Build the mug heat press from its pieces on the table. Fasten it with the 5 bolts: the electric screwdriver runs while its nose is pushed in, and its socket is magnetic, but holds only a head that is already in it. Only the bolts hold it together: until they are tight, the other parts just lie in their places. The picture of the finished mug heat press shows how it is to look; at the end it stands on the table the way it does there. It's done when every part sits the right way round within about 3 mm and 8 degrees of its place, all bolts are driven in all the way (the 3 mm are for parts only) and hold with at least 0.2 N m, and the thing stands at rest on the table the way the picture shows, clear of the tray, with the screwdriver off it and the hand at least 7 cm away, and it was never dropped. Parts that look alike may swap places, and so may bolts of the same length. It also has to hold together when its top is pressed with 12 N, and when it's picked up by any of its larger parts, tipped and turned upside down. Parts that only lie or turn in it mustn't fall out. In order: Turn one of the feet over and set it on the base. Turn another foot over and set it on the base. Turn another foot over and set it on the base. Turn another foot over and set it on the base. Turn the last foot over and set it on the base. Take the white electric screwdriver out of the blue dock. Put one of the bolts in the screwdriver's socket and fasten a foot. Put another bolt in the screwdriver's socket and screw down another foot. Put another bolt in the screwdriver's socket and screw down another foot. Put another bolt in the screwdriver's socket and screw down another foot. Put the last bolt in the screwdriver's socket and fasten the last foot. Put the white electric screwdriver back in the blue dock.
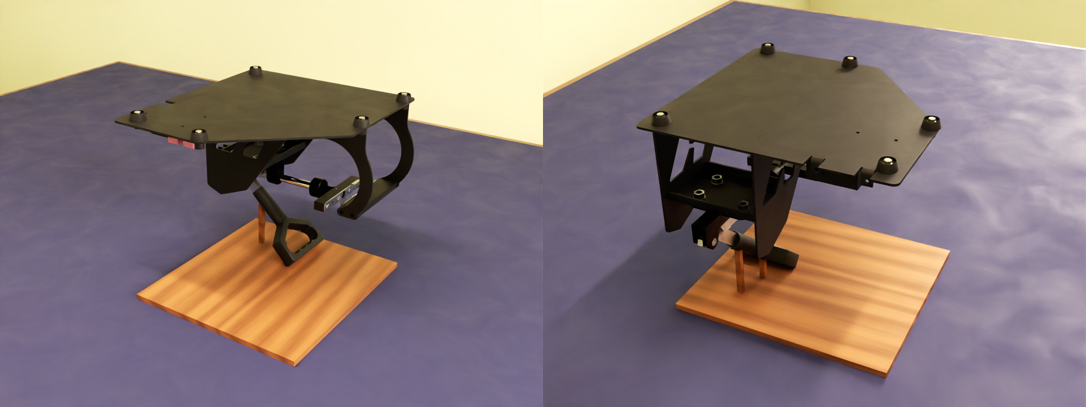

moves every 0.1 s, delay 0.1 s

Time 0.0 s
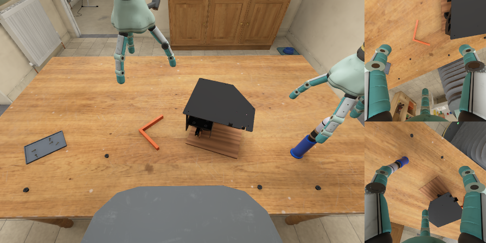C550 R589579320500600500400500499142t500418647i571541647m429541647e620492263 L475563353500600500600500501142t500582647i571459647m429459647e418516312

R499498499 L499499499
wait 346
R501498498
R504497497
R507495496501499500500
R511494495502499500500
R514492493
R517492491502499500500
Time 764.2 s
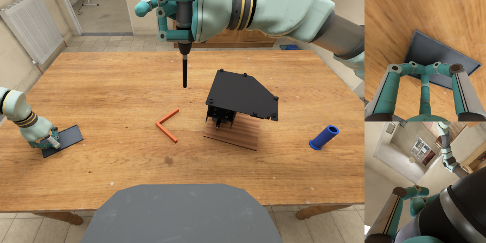C551 R481526329400501500500516401002t500500636i496497582m514484579e604547310 L371648341500600500499500600000t500506633i506496633m494496633e366553279

Ri512521440m466518439 L503498509
Ri514521441m463518441 L502498507
Ri512521440m466518439
Ri514521441m465518442 L501497502t500497497i495503495m505503495
Ri512521440m465519441 L501495500t500502499i500500498m500500498
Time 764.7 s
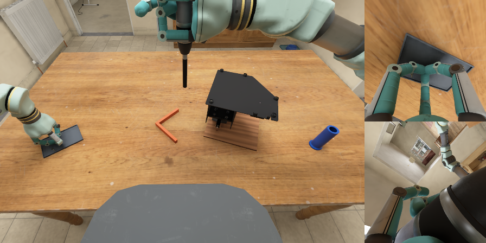C551 R481526329400501500501516401002t500500636i496497582m514484579e604547310 L372648344500600500499500600000t500506633i506496633m494496633e368554282

Ri514521441m465518442 L501492500t500505500i504498499m496498499
Ri512521440m466518439 L501490499
Ri514521441m463518441
Ri512521440m466518439
Ri514521441m465518442
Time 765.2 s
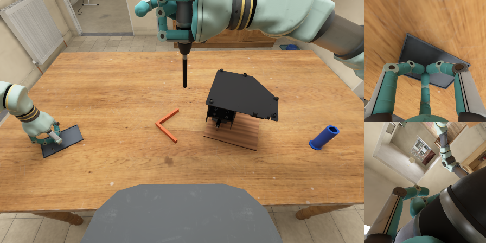C551 R481526329400501500501516401002t500500636i496497582m514484579e604547310 L372646345500600500499500600006t500511633i510494632m490494632e368553282

Ri512521440m465519441
Ri514521441m465518442
Ri512521440m466518439
Ri514521441m463518441
Ri512521440m466518439
Ri514521441m465518442
Ri512521440m465519441
Ri514521441m465518442
Ri512521440m466518439
Ri514521441m463518441
Ri512521440m466518439
Ri513521441m465518442
Ri512521440m465519441
Ri514521441m465518442
Ri512521440m466518439
Ri514521441m463518441 L501497499
Ri512521440m466518439 L501495499
Ri513521441m465518442 L501492499t500501500i501499500m499500500
Ri512521440m465519441 L502487498500501500500
Ri514521441m465518442 L504481497500505500500t500502500i502499500m498499500
Ri512521440m466518439 L508473495500513500500
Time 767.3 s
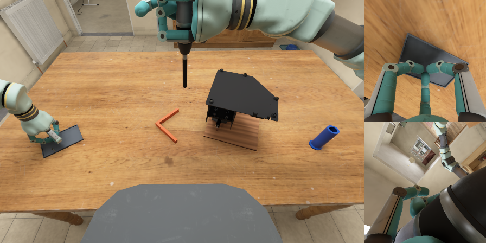C551 R481526329400501500501516401002t500500636i496497582m514484579e604547310 L372644345500600500499500600008t500512633i510494632m490494632e367552282

Ri513521441m463518441 L513466493500522500500t500502500i502499500
Ri512521440m466518439 L518461490500529500500e494486489
Ri514521441m465518442 L518466490500529500500
Ri512521440m465519441 L515480491500523500500
Ri513521441m465518442 L509492494500515500500
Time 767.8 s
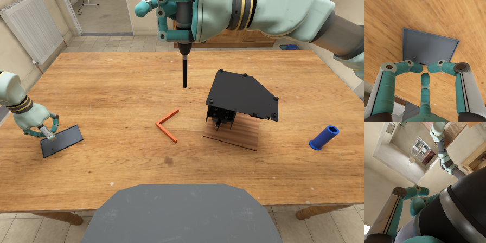C551 R481526329400501500501516401002t500500636i496497582m514484579e604547310 L377632342500600500528500596012t500514633i512493632m488493632e365547277

Ri512521440m466518439 L505499497
Ri514521441m463518441
Ri512521440m466518439
Ri513521441m465518442
Ri512521440m465519441
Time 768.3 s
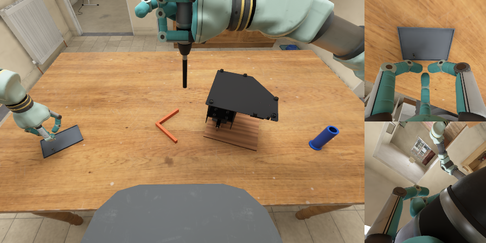C551 R481526329400501500501516401002t500500636i496497582m514484579e604548310 L379631341501600500540500592012t500514633i513493632m488493632e364546276

Ri514521441m465518442
Ri512521440m466518439
Ri513521441m463518441
Ri512521440m466518439
Ri514521441m465518442
Ri512521440m465519441
Ri513521441m465518442
Ri512521440m466518439
Ri514521441m463518441
Ri512521440m466518439
Ri513521441m465518442
Ri512521440m465519441
Ri514521441m465518442
Ri512521440m466518439
Ri513521441m463518441
Ri512521440m466518439
Ri514521441m465518442
Ri512521440m465519441
Ri513521441m465518442
Ri512521440m466518439
Ri514521441m463518441
Ri512521440m466518439
Ri513521441m465518442
Ri512521440m465519441
Ri514521441m465518442
Ri512521440m466518439
Ri513521441m463518441
Ri512521440m466518439
Ri514521441m465518442
Ri512521440m465519441
Ri513521441m465518442
Ri512521440m466518439
Ri514521441m463518441
Ri512521440m466518439
Ri513521441m465518442
Ri512521440m465519441
Ri514521441m465518442
Ri512521440m466518439
Ri513521441m463518441
Ri512521440m466518439
Ri513521441m465518442
Ri512521440m465519441
Ri513521441m465518442
Ri512521440m466518439
Ri514521441m463518441
Ri512521440m466518439
Ri513521441m465518442
Ri512521440m465519441
Ri513521441m465518442
Ri512521440m466518439
Ri513521441m463518441
Ri512521440m466518439
Ri513521441m465518442
Ri512521440m465519441
Ri513521441m465518442
Ri512521440m466518439
Ri513521441m463518441
Ri512521440m466518439
Ri513521441m465518442
Ri512521440m465519441
Ri513521441m465518442
Ri512521440m466518439
Ri513521441m463518441 L501499498500499500500
Ri512521440m466518439 L499501497500494500500
Ri513521441m465518442 L496504494500486500500
Ri512521440m465519441 L492508491500474501500
Ri513521441m465518442 L489512487500465501500
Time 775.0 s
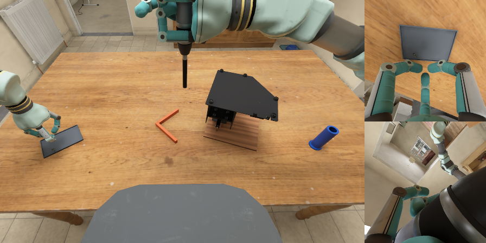C551 R481526329400501500501516401002t500500636i496497582m514484579e604548310 L378632340501600500532500595012t500514633i513493632m488493632e364547276

Ri512521440m466518439 L488519486500461500500
Ri513521441m463518441 L489523487500465500500
Ri512521440m466518439 L492524491500476500500
Ri513521441m465518442 L496520496
Ri512521440m465519441
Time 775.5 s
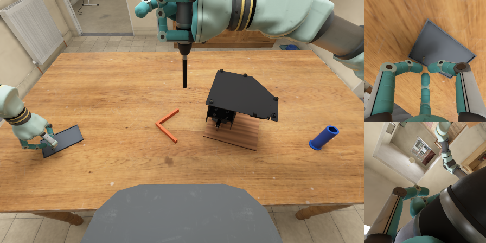C551 R481526329400501500501516401002t500500636i496497582m514484579e604548310 L373641336500600500487500599012t500514633i513493632m488493632e362551273

Ri513521441m465518442
Ri512521440m466518439 L501500499
Ri513521441m463518441
Ri512521440m466518439
Ri513521441m465518442
Ri512521440m465519441
Ri513521441m465518442
Ri512521440m466518439
Ri513521441m463518441
Ri512521440m466518439
Ri513521441m465518442
Ri512521440m465519442
Ri513521441m465518442
Ri512521440m466518439
Ri513521441m463518441
Ri512521440m466518439
Ri513521441m465518442
Ri512521440m465519442
Ri513521441m465518442
Ri512521440m466518439
Ri513521441m463518441
Ri512521440m466518439
Ri513521441m465518442
Ri512521440m465519442
Ri513521441m465518442
Ri512521440m466518439
Ri513521441m463518441
Ri512521440m466518439 Lt500495500i496503500m504502500
Ri513521441m465518442 L500500498
